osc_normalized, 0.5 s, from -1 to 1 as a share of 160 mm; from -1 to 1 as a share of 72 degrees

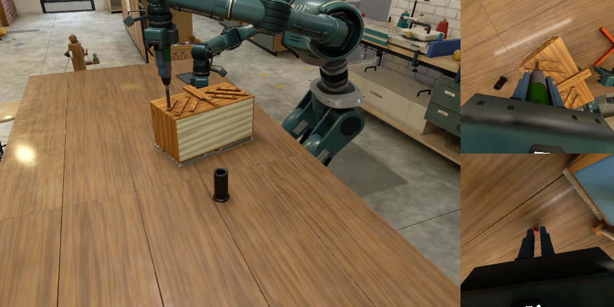R 476 21 813, 0 1 -100, 8 100 1, 13. L 589 327 1058, 0 0 -100, -34 -94 0, 31. Base. Camera 505 1301 1373, -9 -84 -53, -99 11 0

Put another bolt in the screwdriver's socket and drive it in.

[0.000, 0.000, 0.000, 0.000, 0.000, 0.000, 0.76, 0.001, -0.002, -0.050, 0.000, 0.000, 0.000, 0.97, 0.000, 0.000, 0.000]
